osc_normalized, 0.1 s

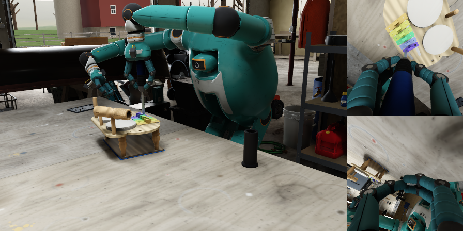R 476 -289 97, -6 73 -68, -76 -48 -45, 0, tips 0 -6 128, 12 5 130, -12 4 130. L 532 92 202, -5 3 -100, 69 -72 -6, 17, tips 0 17 145, 12 -18 146, -12 -16 147. Base. Camera 1105 1008 383, -59 -76 -26, -79 62 -3

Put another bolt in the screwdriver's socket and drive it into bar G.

[-0.001, 0.057, 0.019, 0.058, -0.146, 0.125, 1.00, 0.000, 0.000, 0.000, 0.000, 0.000, 0.000, 0.000, 0.000, 0.000, 0.000, 0.000, 0.000, 0.000, 0.000, 0.000, 0.97, 0.000, 0.000, 0.000, 0.000, 0.000, 0.000, 0.000, 0.000, 0.000, 0.000, 0.000, 0.000]
